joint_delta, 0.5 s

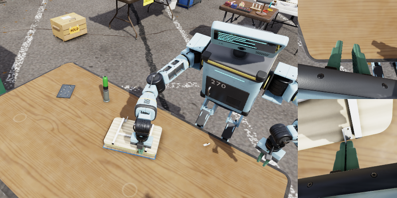R joints 95 20 -75 48 71 -84 6, 648 -222 54, 0 0 -100, -37 93 0, 1. L joints 114 71 -96 124 87 -86 39, 399 330 164, -1 1 -100, -25 -97 0, 20. Torso joints 428. Base. Camera 1291 190 1094, -65 -39 -65, -57 82 7

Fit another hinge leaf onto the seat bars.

R498501499509495502513499
